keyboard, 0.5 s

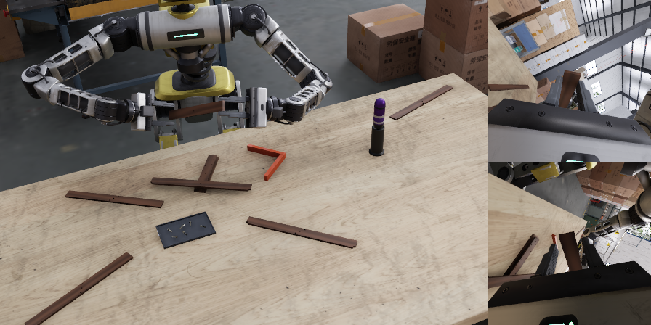R -298 976 1613, 79 41 45, 6 -79 61, 46. L -118 865 1453, -94 -25 -23, 6 -78 62, 28. Base. Camera 1139, -4 59 81, 100 7 0

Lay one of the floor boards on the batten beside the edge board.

R> d1 f1 w1 x31 L> x13
